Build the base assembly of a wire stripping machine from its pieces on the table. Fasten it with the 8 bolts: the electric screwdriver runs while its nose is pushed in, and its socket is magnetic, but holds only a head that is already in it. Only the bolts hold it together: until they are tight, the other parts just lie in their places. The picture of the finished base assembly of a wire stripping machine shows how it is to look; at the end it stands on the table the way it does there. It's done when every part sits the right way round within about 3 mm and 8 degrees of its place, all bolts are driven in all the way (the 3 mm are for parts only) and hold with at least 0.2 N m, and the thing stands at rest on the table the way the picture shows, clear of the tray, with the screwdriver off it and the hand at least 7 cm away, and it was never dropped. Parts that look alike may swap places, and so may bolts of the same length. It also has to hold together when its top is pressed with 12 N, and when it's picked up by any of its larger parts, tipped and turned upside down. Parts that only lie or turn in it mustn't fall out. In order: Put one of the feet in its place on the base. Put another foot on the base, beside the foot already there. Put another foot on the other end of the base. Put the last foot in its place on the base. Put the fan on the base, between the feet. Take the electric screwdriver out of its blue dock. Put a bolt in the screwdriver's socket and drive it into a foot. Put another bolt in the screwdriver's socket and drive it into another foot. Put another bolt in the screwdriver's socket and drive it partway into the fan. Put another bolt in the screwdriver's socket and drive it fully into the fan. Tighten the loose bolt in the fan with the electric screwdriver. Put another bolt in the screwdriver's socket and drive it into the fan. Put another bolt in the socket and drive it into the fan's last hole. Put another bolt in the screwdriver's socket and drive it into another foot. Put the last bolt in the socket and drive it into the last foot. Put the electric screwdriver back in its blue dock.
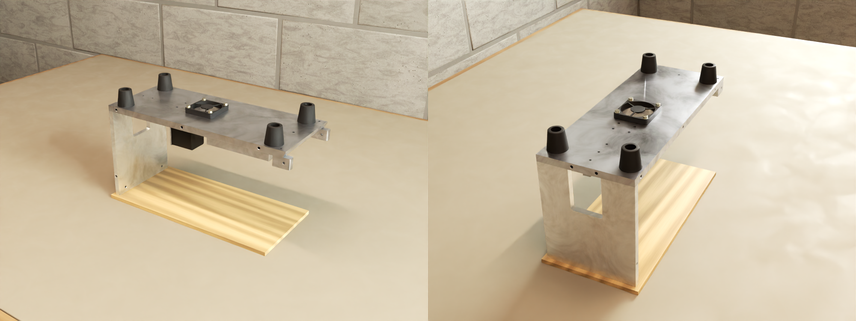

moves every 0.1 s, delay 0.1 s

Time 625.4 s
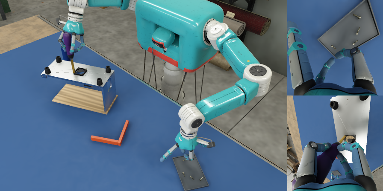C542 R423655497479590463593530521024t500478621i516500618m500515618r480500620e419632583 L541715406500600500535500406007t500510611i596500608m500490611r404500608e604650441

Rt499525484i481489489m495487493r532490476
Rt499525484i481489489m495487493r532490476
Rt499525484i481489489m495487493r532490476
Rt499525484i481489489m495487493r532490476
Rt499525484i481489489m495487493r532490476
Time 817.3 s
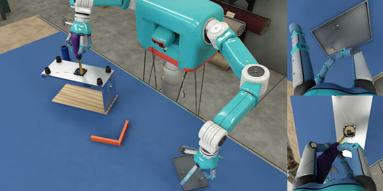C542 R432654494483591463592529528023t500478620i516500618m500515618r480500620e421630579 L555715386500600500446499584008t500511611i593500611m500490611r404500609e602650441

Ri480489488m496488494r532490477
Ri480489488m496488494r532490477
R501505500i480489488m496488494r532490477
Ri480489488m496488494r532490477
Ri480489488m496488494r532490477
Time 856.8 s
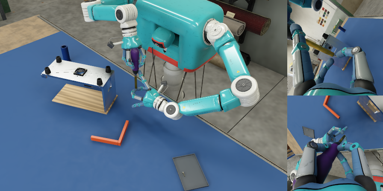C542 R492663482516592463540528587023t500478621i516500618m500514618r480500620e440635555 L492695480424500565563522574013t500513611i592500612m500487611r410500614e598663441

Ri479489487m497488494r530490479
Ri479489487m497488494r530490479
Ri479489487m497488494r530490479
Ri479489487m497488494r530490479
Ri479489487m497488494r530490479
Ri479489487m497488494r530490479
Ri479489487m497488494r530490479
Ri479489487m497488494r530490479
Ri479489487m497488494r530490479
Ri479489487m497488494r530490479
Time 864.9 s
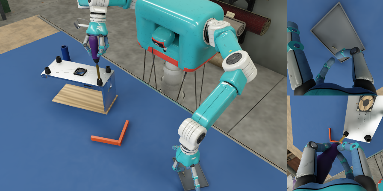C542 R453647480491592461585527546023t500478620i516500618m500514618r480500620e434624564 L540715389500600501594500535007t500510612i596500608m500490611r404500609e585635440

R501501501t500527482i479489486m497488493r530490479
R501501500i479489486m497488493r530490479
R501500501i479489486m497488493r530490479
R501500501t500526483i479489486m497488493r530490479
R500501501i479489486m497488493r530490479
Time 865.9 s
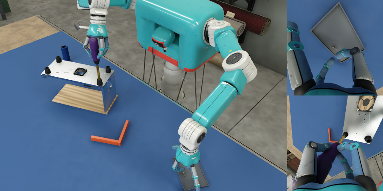C542 R453650480491592461585528545023t500478620i516500618m500514618r480500620e433625564 L540715389500600501594500535007t500510612i596500608m500490611r404500609e585635440

Ri479489487m497488494r530490479
Rt500527482i479489486m497488493r530490479
Ri479489486m497488493r530490479
Ri479489487m497488494r530490479
Rt500526483i479489487m497488494r530490479
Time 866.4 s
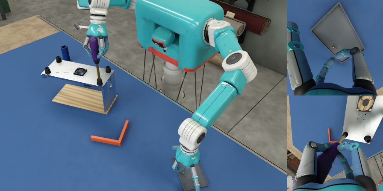C542 R453649480491592461585527545023t500478620i516500618m500514618r480500620e434625564 L540715389500600501594500535007t500510612i596500608m500490611r404500609e585635440

Ri479489487m497488494r530490479
R501498501t500526482i479489486m497488493r530490479
R501497501t500527482i479489487m497488494r530490479
R501496501i479489486m497488493r530490479
R501495501t500526483i479489487m497488494r530490479
R501494501i479489487m497488494r530490479
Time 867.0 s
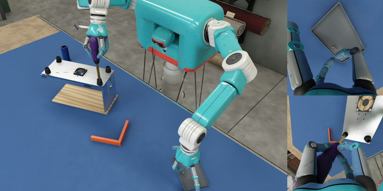C542 R453649480491592462585527545023t500478620i516500618m500514618r480500620e434624564 L540715389500600501594500535007t500510612i596500608m500490611r404500609e585635440

Rt500526482i479489486m497488493r530490479
Rt500527482i479489486m497488493r530490479
Ri479489486m497488493r530490479
Rt500526483i479489487m497488494r530490479
Ri479489487m497488494r530490479
Rt500526482i479489486m497488493r530490479
Rt500527482i479489486m497488493r530490479
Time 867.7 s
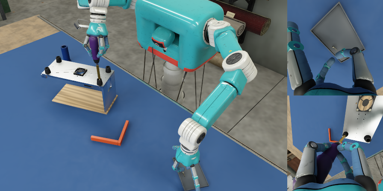C542 R453648480491592461585527545023t500478620i516500618m500514618r480500620e434624564 L540715389500600501594500535007t500510612i596500608m500490611r404500609e585635440

Ri479489486m497488493r530490479
Rt500526483i479489487m497488494r530490479
Ri479489487m497488494r530490479
Rt500526482i479489486m497488493r530490479
Rt500527482i479489486m497488493r530490479
Ri479489486m497488493r530490479
Rt500526483i479489487m497488494r530490479
Ri479489487m497488494r530490479
Rt500526482i479489486m497488493r530490479
Rt500527482i479489486m497488493r530490479
Ri479489486m497488493r530490479
Rt500526483i479489487m497488494r530490479
Ri479489487m497488494r530490479
Rt500526482i479489486m497488493r530490479
Rt500527482i479489486m497488493r530490479
Ri479489486m497488493r530490479
Rt500526483i479489487m497488494r530490479
Ri479489487m497488494r530490479
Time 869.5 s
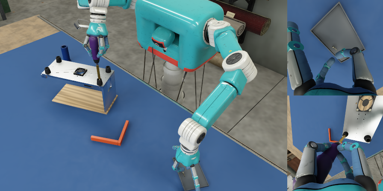C542 R453648480491592461585527545023t500478620i516500618m500514618r480500620e434624564 L540715389500600501594500535007t500510612i596500608m500490611r404500609e585635440

Rt500526482i479489486m497488493r530490479
Rt500527482i479489486m497488493r530490479
Ri479489486m497488493r530490479
Rt500526483i479489487m497488494r530490479
Ri479489487m497488494r530490479
Rt500526482i479489486m497488493r530490479
R500499501t500527482i479489486m497488493r530490479
R500500502i479489486m497488493r530490479
R500500502t500526483i479489487m497488494r530490479
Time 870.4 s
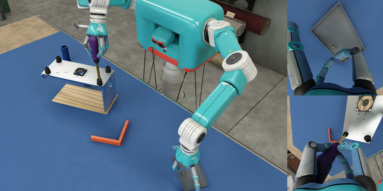C542 R453649480491592461585527546023t500478620i516500618m500514618r480500620e434624564 L540715389500600501594500535007t500510612i596500608m500490611r404500609e585635440

R501500501i479489487m497488494r530490479
R501501501t500526482i479489486m497488493r530490479
R501501501t500527482i479489486m497488493r530490479
R500502501i479489486m497488493r530490479
R500504500t500526483i479489487m497488494r530490479
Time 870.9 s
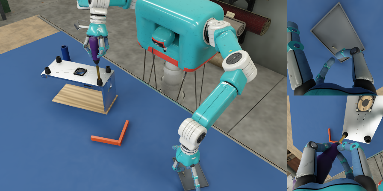C542 R453649480491592461585528545023t500478620i516500618m500514618r480500620e433625565 L540715389500600500594500535007t500510612i596500608m500490611r404500609e585635440

R500505500i479489487m497488494r530490479
R501497501i479489487m497488494r530490479
Ri479489487m497488494r530490479
Rt500527482i479489486m497488493r530490479
R501497502i479489486m497488493r530490479
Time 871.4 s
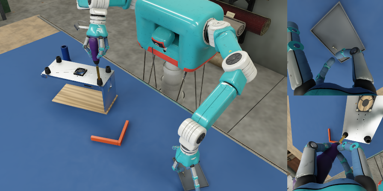C542 R453649480491592461585527546023t500478620i516500618m500514618r480500620e433625565 L540715389500600501594500535007t500510612i596500608m500490611r404500609e585635440

Rt500526483i479489487m497488494r530490479
Ri479489487m497488494r530490479
Ri479489487m497488494r530490479
Rt500527482i479489486m497488493r530490479
R500496502i479489486m497488493r530490479
R501495502t500526483i479489487m497488494r530490479
R501494502i479489487m497488494r530490479
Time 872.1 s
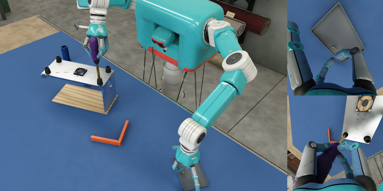C542 R453649481491592461585527545023t500478620i516500618m500514618r480500620e433624565 L540715389500600501594500535007t500510612i596500608m500490611r404500609e585635440

R501495501i479489487m497488494r530490479
Rt500527482i479489486m497488493r530490479
Ri479489486m497488493r530490479
Rt500526483i479489487m497488494r530490479
Ri479489487m497488494r530490479
Ri479489487m497488494r530490479
Rt500527482i479489486m497488493r530490479
Ri479489486m497488493r530490479
Rt500526483i479489487m497488494r530490479
Ri479489487m497488494r530490479
Ri479489487m497488494r530490479
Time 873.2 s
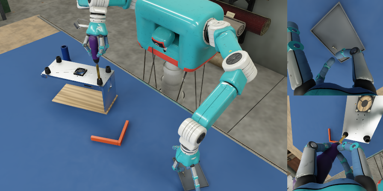C542 R453648481491592461585527545023t500478620i516500618m500514618r480500620e433624565 L540715389500600501594500535007t500510612i596500608m500490611r404500609e585635440

Rt500527482i479489486m497488493r530490479
Ri479489486m497488493r530490479
Rt500526483i479489487m497488494r530490479
Ri479489487m497488494r530490479
Ri479489487m497488494r530490479
Rt500527482i479489486m497488493r530490479
Ri479489486m497488493r530490479
Rt500526483i479489487m497488494r530490479
Ri479489486m497488493r530490479
Ri479489487m497488494r530490479
Rt500527482i479489486m497488493r530490479
Ri479489486m497488493r530490479
Rt500526483i479489487m497488494r530490479
Ri479489486m497488493r530490479
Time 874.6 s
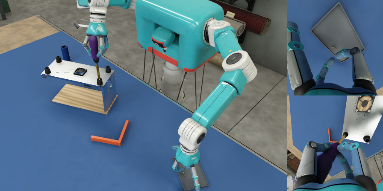C542 R453648481491592461585527545023t500478620i516500618m500514618r480500620e433624565 L540715389500600501594500535007t500510612i596500608m500490611r404500609e585635440

Ri479489487m497488494r530490479
Rt500527482i479489486m497488493r530490479
Ri479489486m497488493r530490479
Rt500526483i479489487m497488494r530490479
R501497502i479489486m497488493r530490479
R502498502i479489487m497488494r530490479
R501499502t500527482i479489486m497488493r530490479
R501500501i479489486m497488493r530490479
R501501501t500526483i479489487m497488494r530490479
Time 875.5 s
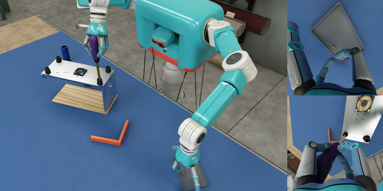C542 R453649481491592461585527545023t500478620i516500618m500514618r480500620e433624565 L540715389500600501594500535007t500510612i596500608m500490611r404500609e585635440

R501501501i479489486m497488493r530490479
R501500501i479489487m497488494r530490479
R500501500t500527482i479489486m497488493r530490479
R500502499i479489486m497488493r530490479
R500503499t500526483i479489487m497488494r530490479
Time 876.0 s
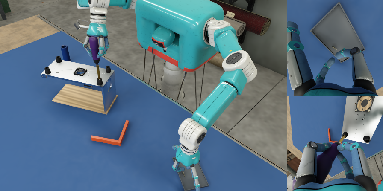C542 R453649481491592461585527545023t500478620i516500618m500514618r480500620e433625565 L540715389500600500594500535007t500510612i596500608m500490611r404500609e585635440

R501498501i479489487m497488494r530490479
R501497501i479489487m497488494r530490479
Rt500527482i479489486m497488493r530490479
Ri479489486m497488493r530490479
Ri479489487m497488494r530490479
Rt500526483i479489487m497488494r530490479
Ri479489487m497488494r530490479
